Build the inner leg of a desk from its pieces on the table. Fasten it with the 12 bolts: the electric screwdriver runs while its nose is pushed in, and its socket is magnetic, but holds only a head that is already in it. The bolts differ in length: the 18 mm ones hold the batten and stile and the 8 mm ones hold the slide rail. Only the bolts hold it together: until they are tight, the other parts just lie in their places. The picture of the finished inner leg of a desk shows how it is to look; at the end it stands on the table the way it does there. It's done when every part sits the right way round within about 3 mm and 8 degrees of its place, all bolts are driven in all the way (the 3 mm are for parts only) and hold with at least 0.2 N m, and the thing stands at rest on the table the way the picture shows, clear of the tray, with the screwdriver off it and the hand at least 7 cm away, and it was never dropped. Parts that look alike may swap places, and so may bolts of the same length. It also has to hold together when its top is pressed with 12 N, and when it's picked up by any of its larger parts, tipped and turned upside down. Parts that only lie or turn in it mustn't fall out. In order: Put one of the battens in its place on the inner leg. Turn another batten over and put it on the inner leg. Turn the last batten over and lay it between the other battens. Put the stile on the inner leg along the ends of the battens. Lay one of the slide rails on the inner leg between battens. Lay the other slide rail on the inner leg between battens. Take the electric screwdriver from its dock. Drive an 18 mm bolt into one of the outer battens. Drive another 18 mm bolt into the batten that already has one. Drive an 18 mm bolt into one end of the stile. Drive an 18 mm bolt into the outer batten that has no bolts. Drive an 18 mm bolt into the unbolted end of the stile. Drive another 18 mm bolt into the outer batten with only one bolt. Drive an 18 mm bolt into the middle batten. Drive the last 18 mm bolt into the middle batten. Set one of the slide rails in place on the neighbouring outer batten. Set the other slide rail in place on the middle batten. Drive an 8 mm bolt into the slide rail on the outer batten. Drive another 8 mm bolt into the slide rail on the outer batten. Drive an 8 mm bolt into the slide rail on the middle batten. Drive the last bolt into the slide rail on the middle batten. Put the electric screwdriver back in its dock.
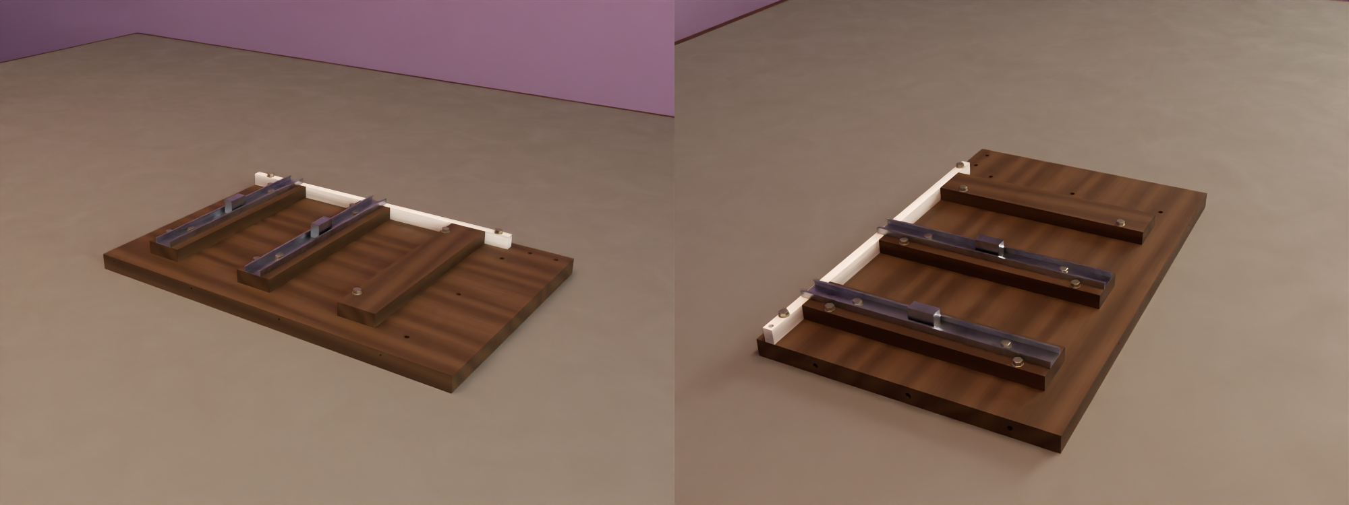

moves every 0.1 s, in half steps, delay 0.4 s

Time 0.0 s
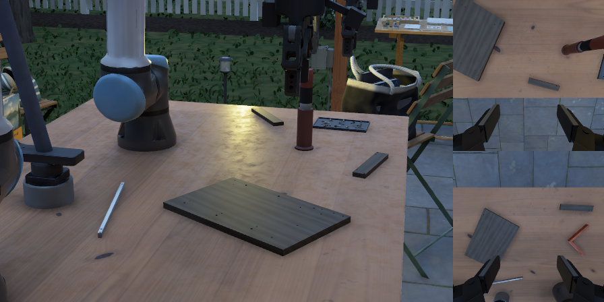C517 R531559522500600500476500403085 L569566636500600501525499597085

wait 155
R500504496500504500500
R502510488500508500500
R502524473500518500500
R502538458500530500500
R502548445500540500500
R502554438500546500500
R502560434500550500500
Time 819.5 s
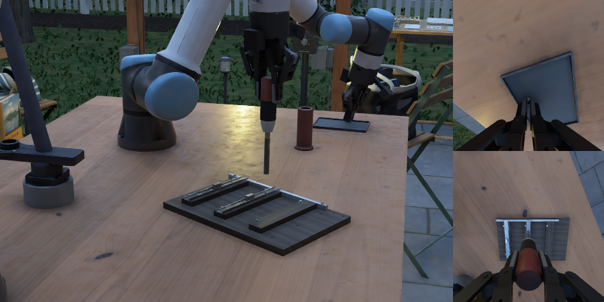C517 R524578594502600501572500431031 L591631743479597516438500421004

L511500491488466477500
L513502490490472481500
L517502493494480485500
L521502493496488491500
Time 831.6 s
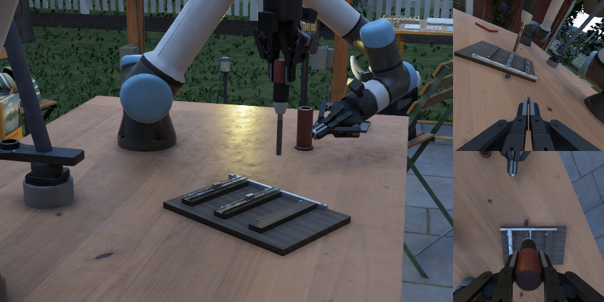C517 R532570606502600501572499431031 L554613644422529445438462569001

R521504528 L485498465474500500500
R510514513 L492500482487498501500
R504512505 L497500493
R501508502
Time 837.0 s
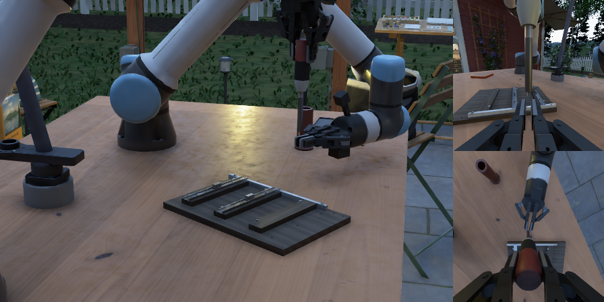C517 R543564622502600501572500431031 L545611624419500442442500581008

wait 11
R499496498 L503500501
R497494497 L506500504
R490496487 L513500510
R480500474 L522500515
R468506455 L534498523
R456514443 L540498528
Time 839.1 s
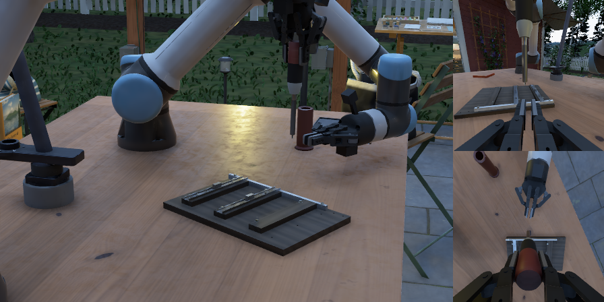C517 R538565615502600502572500431031 L551611628419500442442500581008

R443524427
R441524429
R445524432
R448526433
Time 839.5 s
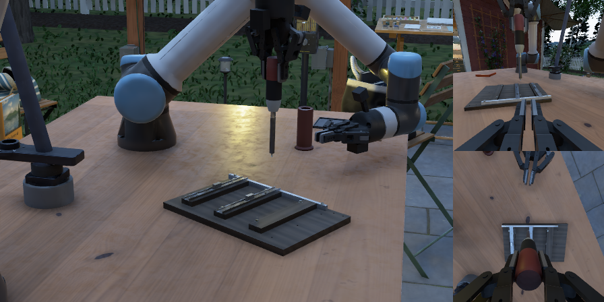C517 R526571600502600502572500431031 L557611632419500442442500581008

R457530446
R471532462
R482530479
R494522492
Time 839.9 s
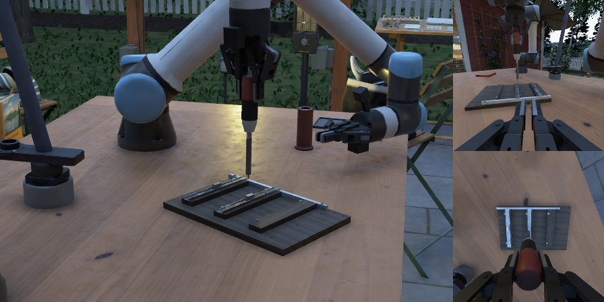C517 R514577584502600502572500431031 L557611632419500442442500581008

R498516496
R499508498
R500502500
hold
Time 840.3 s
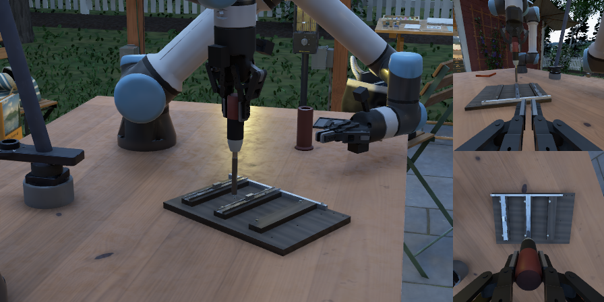C517 R508584577502600502572500431031 L557611632419500442442500581008

hold
hold
hold
hold
hold
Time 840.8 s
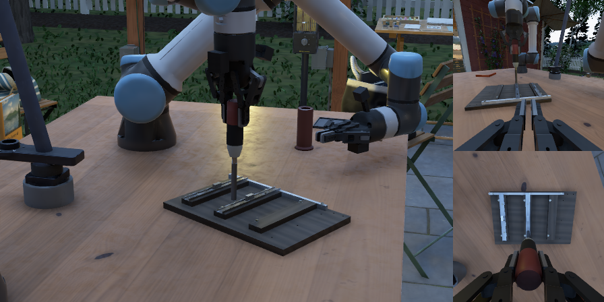C517 R508585577502600501572500431031 L557611632419500442442500581008

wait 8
R497500497
R494502496
R494502496
R494502496
R497504497
R499506498
R499506498
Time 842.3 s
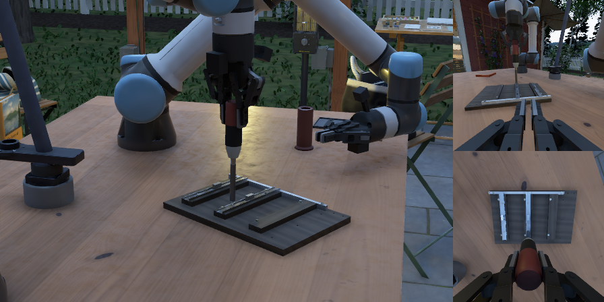C517 R507586576502600502572500431031 L557611632419500442442500581008

R500504500
R500504500
hold
hold
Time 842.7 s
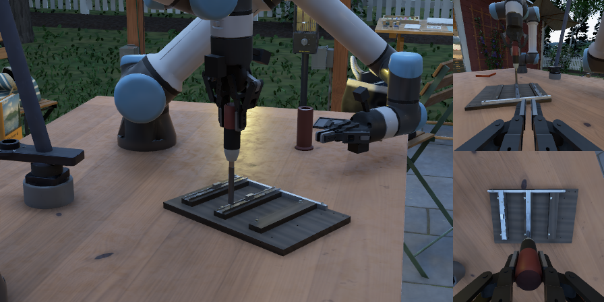C517 R507587575502600501572500431031 L557611632419500442442500581008

hold
hold
hold
hold
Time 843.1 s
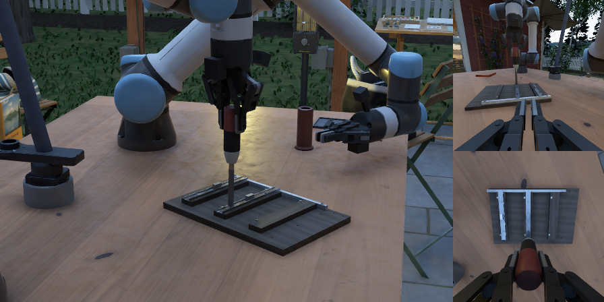C517 R507588575502600502572500431031 L557611632419500442442500581008

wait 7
R501498502
hold
hold
hold
R500500500
R499502498
hold
hold
hold
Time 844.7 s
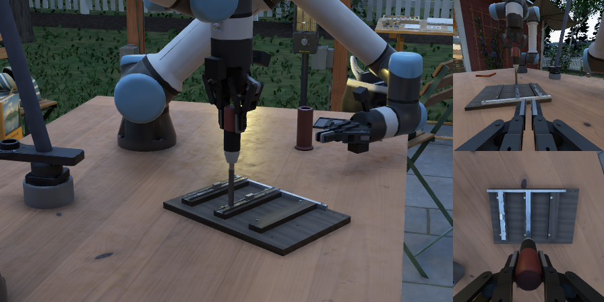C517 R507588576502600501572500431031 L557611632419500442442500581008

hold
hold
hold
R500502500
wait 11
R500504500 L497502497501500497500
R500506500 L491502493502500495500
R500510500 L472502480509502490500
R501512497 L450504465516500480500
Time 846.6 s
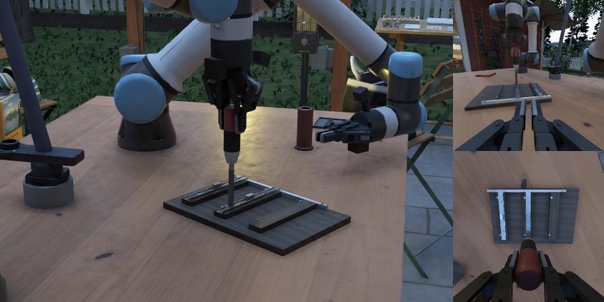C517 R507588575502600502572500431031 L557611632419500442442500581008

R499512498 L434504452520500472500
R500510500 L426504445523500466500
L422504440524500466500
R500510500 L421502438524500466500
